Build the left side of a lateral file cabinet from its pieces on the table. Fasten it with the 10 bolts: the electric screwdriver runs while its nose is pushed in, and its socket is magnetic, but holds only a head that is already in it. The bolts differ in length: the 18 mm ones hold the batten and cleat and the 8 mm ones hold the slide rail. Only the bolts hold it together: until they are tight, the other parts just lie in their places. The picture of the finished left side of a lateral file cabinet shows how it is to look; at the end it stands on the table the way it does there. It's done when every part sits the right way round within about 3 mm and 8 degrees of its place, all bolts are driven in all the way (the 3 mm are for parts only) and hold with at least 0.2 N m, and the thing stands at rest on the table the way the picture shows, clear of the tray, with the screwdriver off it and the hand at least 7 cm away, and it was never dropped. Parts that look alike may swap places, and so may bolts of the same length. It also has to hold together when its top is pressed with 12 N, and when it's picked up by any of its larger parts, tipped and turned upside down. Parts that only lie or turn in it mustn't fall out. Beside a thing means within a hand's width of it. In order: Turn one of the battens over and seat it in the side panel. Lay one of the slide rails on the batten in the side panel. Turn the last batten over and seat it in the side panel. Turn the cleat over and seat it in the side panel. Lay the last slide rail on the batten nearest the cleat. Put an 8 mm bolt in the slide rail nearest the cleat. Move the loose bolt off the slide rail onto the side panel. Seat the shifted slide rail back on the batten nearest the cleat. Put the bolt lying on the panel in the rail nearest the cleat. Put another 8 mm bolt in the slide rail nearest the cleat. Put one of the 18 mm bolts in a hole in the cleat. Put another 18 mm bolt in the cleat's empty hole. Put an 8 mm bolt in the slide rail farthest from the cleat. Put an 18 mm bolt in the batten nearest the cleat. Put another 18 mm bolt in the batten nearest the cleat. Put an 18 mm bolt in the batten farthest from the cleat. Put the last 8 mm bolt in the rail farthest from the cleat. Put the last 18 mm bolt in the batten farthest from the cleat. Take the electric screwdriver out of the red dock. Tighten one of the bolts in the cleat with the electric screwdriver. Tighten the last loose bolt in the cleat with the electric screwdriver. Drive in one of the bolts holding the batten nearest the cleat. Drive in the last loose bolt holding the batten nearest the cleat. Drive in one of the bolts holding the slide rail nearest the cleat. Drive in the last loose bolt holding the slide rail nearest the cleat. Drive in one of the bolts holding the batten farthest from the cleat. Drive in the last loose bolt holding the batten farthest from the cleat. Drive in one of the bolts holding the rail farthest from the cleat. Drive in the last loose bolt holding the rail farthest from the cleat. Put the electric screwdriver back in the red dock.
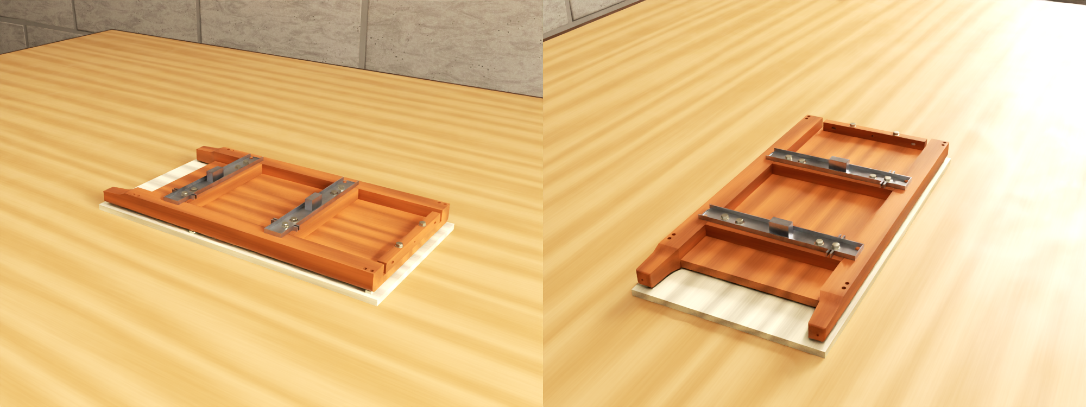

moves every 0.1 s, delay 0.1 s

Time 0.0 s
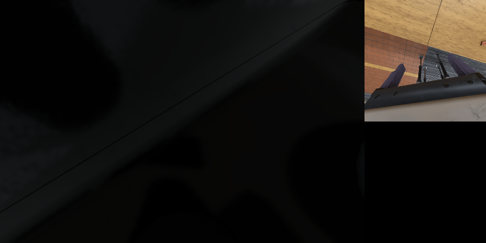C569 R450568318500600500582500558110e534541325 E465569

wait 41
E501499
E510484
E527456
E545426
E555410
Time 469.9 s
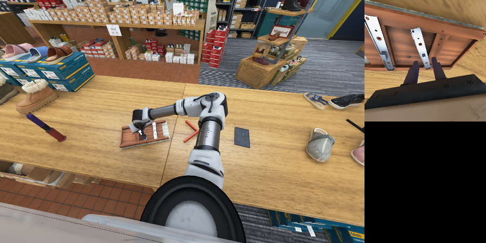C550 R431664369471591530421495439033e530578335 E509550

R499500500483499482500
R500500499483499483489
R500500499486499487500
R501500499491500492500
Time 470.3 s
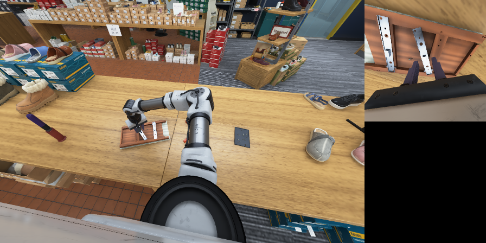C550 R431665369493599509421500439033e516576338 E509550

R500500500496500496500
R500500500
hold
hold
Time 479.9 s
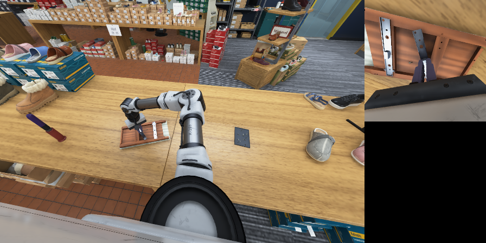C550 R431667369500600500421501439007e510578339 E509550

R491490497500514499500
R488493497499520499500
R487497498499522500500
R489502499500521500500
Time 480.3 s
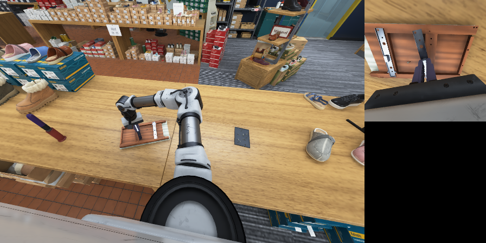C550 R427664368501600500409501458007e508576339 E509550

R491506498500515500500
R495508498500509500500
R499507499
R500505500
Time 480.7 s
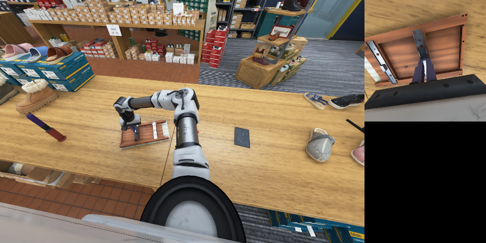C550 R424665368501600499403501475007e504577339 E509550

R500503500
R500501500
hold
hold
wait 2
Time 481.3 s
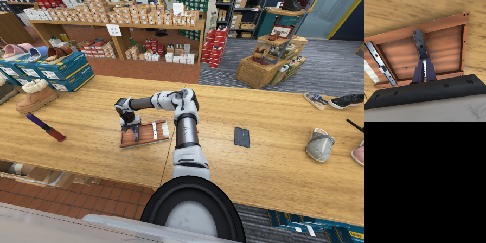C550 R424667368501600500403501476007e504578339 E509550

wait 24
R500500500500501500500
R500502500
R500503499500501500500
R500503499
R500502499
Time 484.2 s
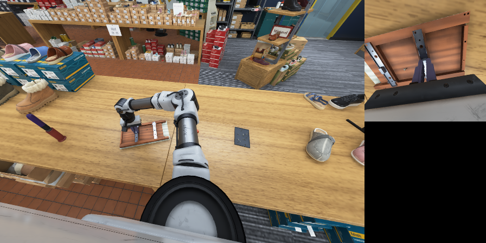C550 R424668367501600499403501477007e504578339 E509550

R500502500
R500502500
R500503500
hold
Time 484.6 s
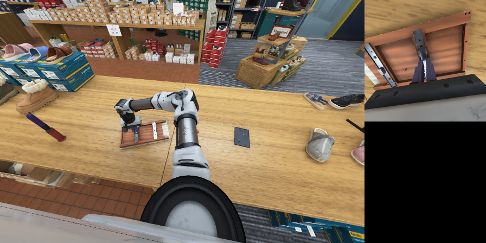C550 R424668368501600500403501477007e504579339 E509550

hold
hold
hold
hold
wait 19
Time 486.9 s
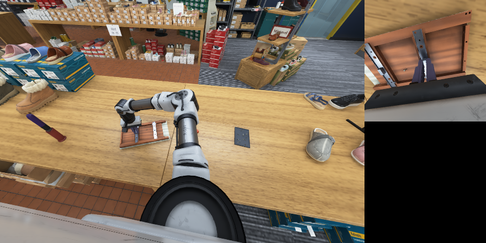C550 R424669368501600500403501477007e504579339 E509550

hold
hold
hold
hold
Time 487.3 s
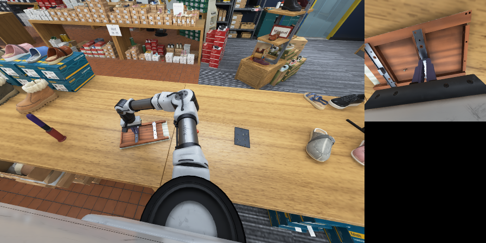C550 R424669368501600500403501477007e504579339 E509550

hold
hold
hold
hold
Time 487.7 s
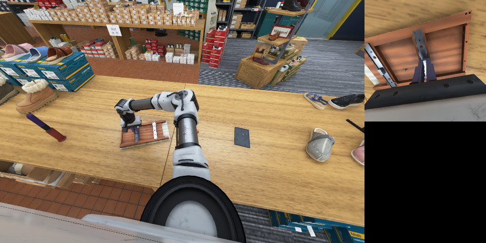C550 R424669368501600500403501477007e504579339 E509550

R500502500500500500514
R500502500500500500512
hold
hold
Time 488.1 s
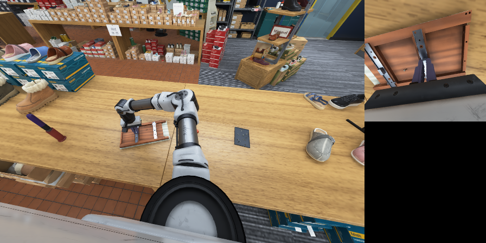C550 R424669368501600500403501477007e504579339 E509550

hold
hold
hold
hold
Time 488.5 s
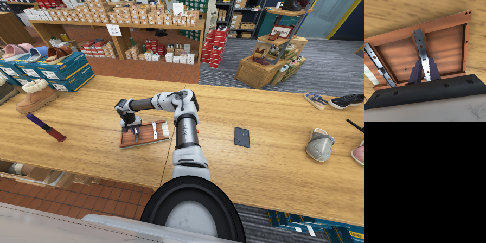C550 R424669368501600500403501477019e504579339 E509550

hold
hold
hold
hold
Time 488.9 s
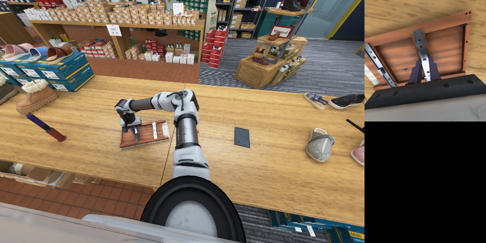C550 R424669368501600500403501477019e504579339 E509550

hold
hold
hold
hold
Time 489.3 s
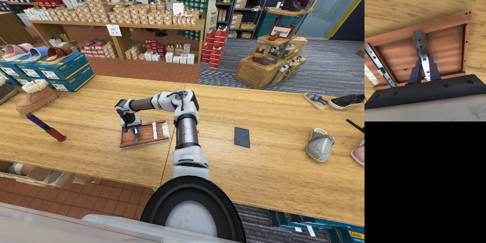C550 R424669368501600500403501477019e504579339 E509550

hold
hold
hold
hold
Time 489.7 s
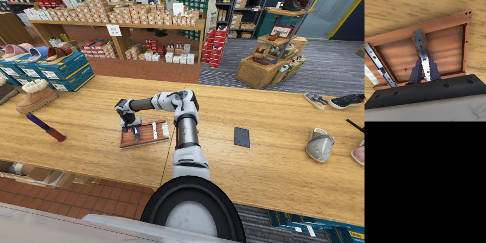C550 R424669368501600500403501477019e504579339 E509550

hold
R500501500
hold
hold
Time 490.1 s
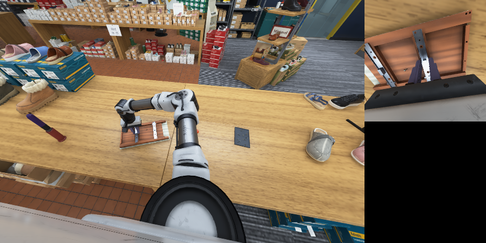C550 R424669368501600500403501477019e504579339 E509550

hold
hold
hold
hold
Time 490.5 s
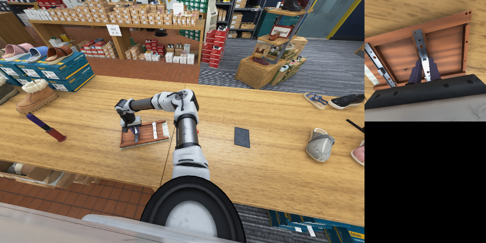C550 R424669368501600500403501477019e504579339 E509550

hold
hold
hold
hold
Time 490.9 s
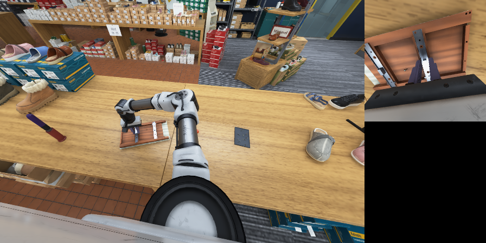C550 R424669368501600500403501477019e504579339 E509550

hold
hold
hold
hold
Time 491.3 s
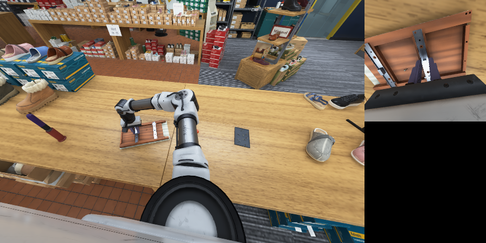C550 R424669368501600500403501477019e504579339 E509550

hold
hold
hold
hold
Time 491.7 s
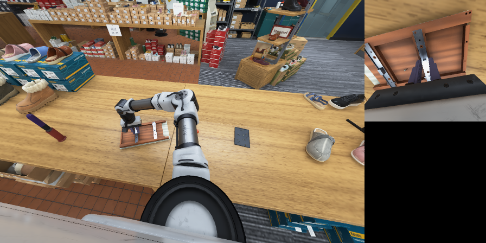C550 R424669368501600500403501477019e504579339 E509550

hold
hold
hold
hold
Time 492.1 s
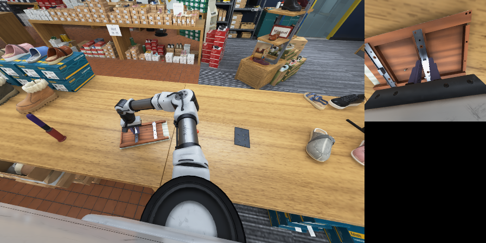C550 R424669368501600500403501477019e504579339 E509550

hold
hold
hold
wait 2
R500499500
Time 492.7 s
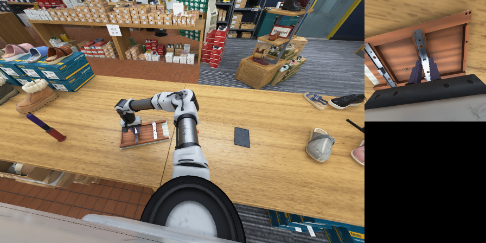C550 R424669368501600500403501477019e504579339 E509550

R500496500
R501491501500502500500
R502486501500505500500
R505486503499511501500
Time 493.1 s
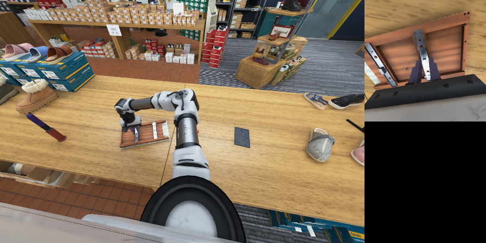C550 R424667368501600500402501478019e504578339 E509550

R508489505499519501492
R511493506499525501500
R512495506499529501500
R514496507499531501500
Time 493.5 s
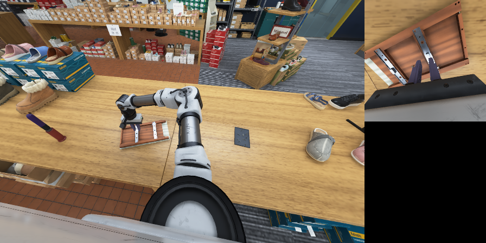C550 R427662369500600499400500502019e508575339 E509550

R514497508499532501500
R513497507498532502500
R513497507498531502500
R513496507498531501500
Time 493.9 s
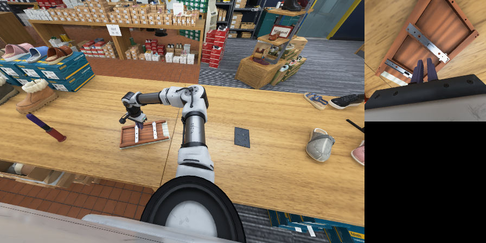C550 R433661372497600498411498545011e513574338 E509550

R514497507498531501500
R513497507497530501500
R513497507497528501500
R509498506498523500500
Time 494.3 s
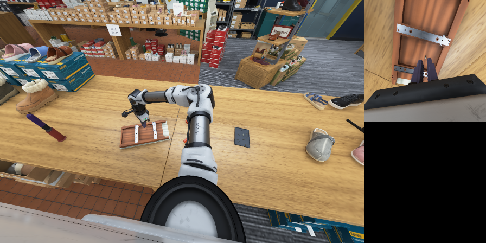C550 R438660375494600497439499579011e519573338 E509550

R507499504499516500500
R503500502499508500500
hold
hold
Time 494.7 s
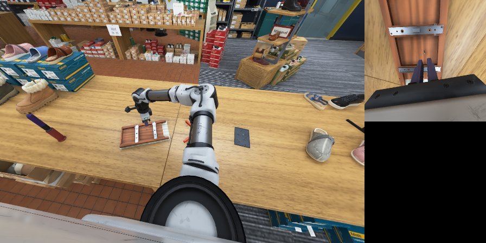C550 R441659377493600497460500592011e521572337 E509550

R500500499500500500500
hold
hold
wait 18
R500508500
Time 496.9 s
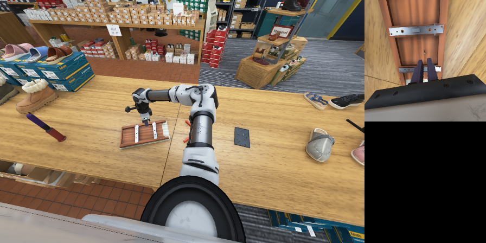C550 R441659377492600496460500592011e521572337 E509550

R501519500
R501527500
R500527500
R500521499
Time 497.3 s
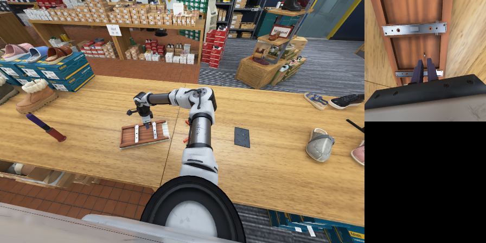C550 R442667377493600496460501592011e520575337 E509550

R500513499
R500507500
R500504501500499500500
R500503501
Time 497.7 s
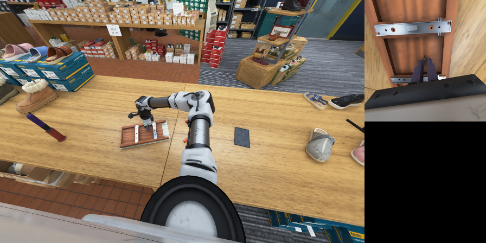C550 R442672376492600496460501592011e519579338 E509550

R499502500
hold
hold
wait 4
R500501500500500500489
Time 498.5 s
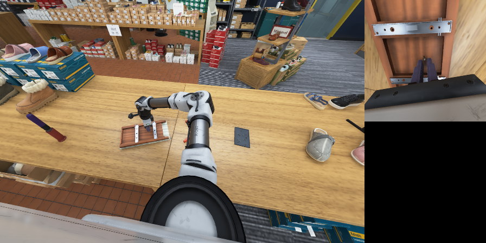C550 R441673377493600496459500591011e519579338 E509550

hold
hold
hold
hold
hold
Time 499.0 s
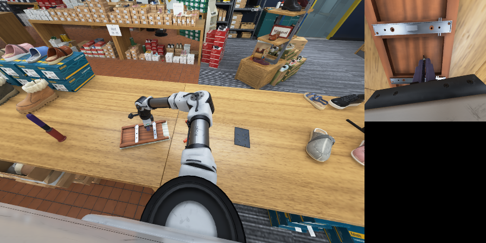C550 R441673377493600496459500591005e519579338 E509550

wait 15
R500498500
R499495500
R497487500502500497500
R495481501505499493500
R491480501509498486500
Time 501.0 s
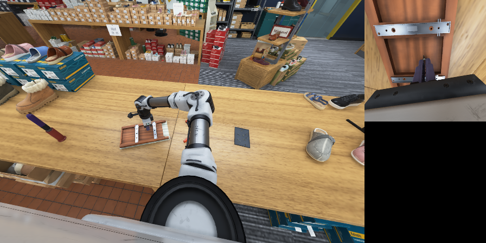C550 R441670377494600497460500591005e518578338 E509550

R488482501512497479500
R485486502514496474500
R484490503516496472500
R483495503516496472500
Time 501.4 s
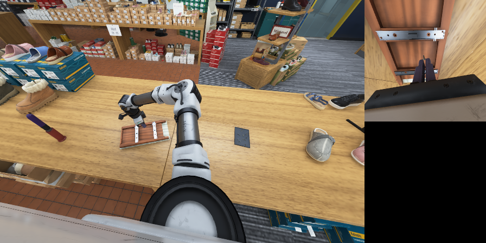C550 R437663377520597512455497589005e501568338 E509550

R483498504516496471500
R483500504516496471500e431523482
R483501503515496471500e436536478
R485502503514497471500
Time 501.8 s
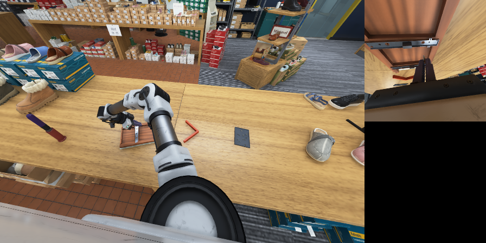C550 R429663379550581532450497587005e471573334 E509550

R486504503513497472500
R488504503511498478500
R492508501508499484500
R496509501504499491500e485530481
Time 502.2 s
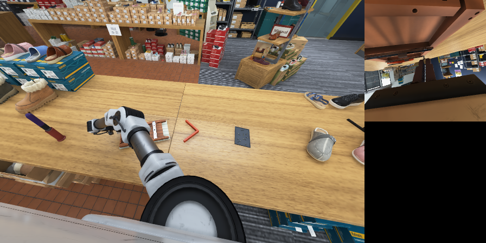C550 R424661380575546548446501584005e451587321 E509550

R499508500
hold
hold
hold
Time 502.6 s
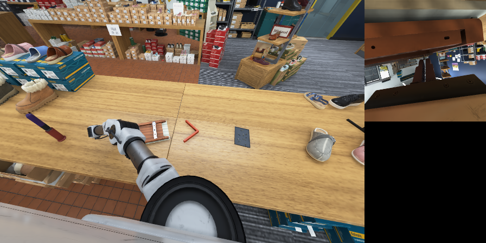C550 R423664380578538550445503584005e447596316 E509550

R500501500
hold
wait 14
R500501500
R500502500
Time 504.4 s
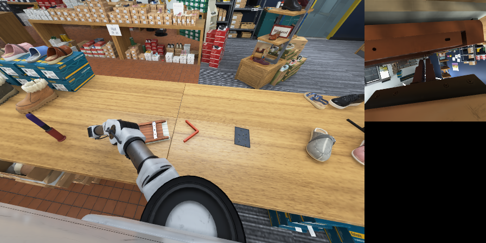C550 R423664380578538550445503584005e447596316 E509550

R500502500
R500502500
R500502500
R500502500
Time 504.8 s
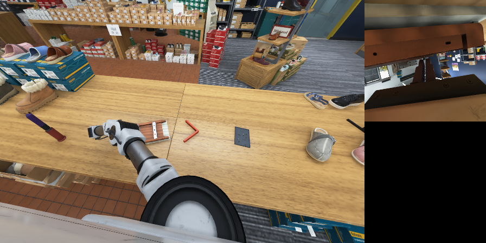C550 R423665380578538550445503584005e446596316 E509550

R500502500
R500503500
R500503500500500500500
hold
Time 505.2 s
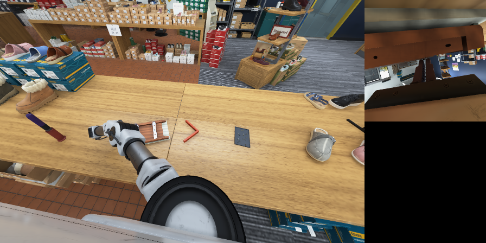C550 R423665380578538550445503584005e446597315 E509550

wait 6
R500502500
R500501501
R500502501
hold
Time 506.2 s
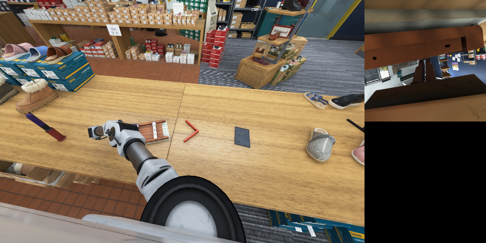C550 R423665381578538550446503584005e446597315 E509550

hold
R500502500
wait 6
R499501500
R499499499
hold
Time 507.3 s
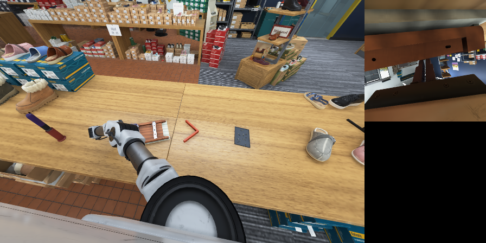C550 R423665381578537550446503584005e446597315 E509550

R499500499
hold
hold
hold
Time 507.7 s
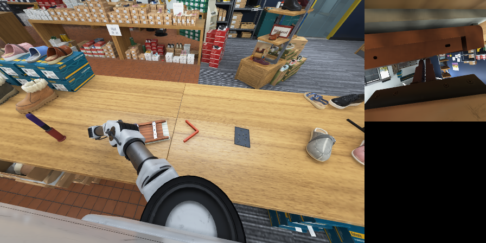C550 R423665380578538550445503584005e446597315 E509550

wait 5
R499500500500500500514
R499500500500500500506
hold
hold
R500500500
